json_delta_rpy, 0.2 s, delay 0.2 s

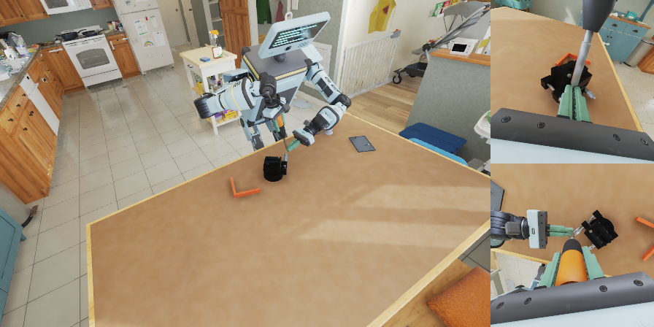R 479 -255 1041, 1 26 -97, 33 -91 -24, 36. L 481 -204 888, 0 -93 -38, -100 1 0, 3. Base. Camera 1274 -815 1617, -71 32 -63, 48 87 -11

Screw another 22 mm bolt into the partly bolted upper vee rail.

{"right": {"position": {"x": 0.4, "y": -0.7, "z": 0.2}, "rotation": {"roll": 0.2, "pitch": 2.2, "yaw": -7.6}, "grip": 0.00}, "left": {"grip": 0.00}}
